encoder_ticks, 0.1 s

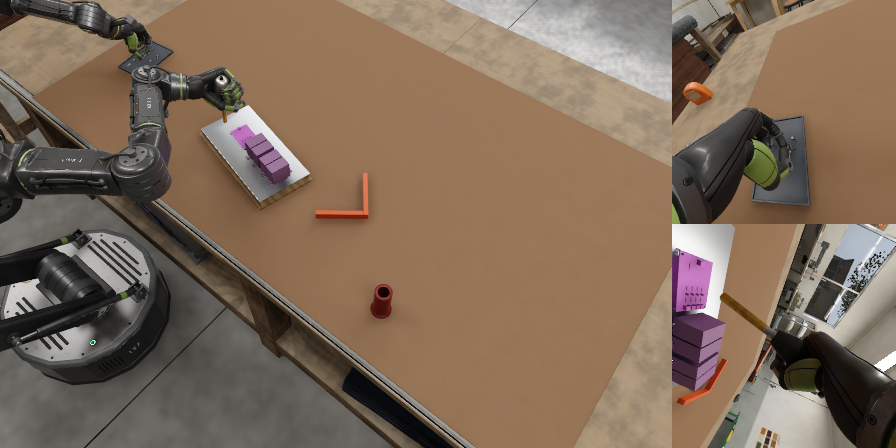R joints 104 61 -108 118 18 -92 19, 530 -418 966, 20 -93 -31, 98 22 -2, 0, tips 36 64 103, 20 35 72, 5 34 72, -9 30 68, -20 29 66. L joints 87 30 -99 88 50 -70 102, 608 119 791, 8 -21 -97, -88 -47 3, 0, tips 18 -39 105, 20 -52 107, 7 -45 63, -10 -42 56, -22 -41 51. Torso joints 293. Base. Camera -36 -1171 1863, 42 35 -84, 64 -77 0
3228,2747,819,3386,2258,1003,2268,0,36,64,103,20,35,72,5,34,72,-9,30,68,-20,29,66,3043,2388,922,3053,2622,1257,3205,0,18,-39,105,20,-52,107,7,-45,63,-10,-42,56,-22,-41,51,293,0,0,2048

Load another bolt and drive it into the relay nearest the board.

3207,2715,858,3376,2313,1031,2343,0,34,75,96,21,43,55,5,41,53,-9,40,49,-21,40,47,3056,2393,954,3038,2718,1304,3090,0,19,-43,104,20,-49,105,7,-45,62,-11,-43,56,-21,-41,52,299,0,0,2048
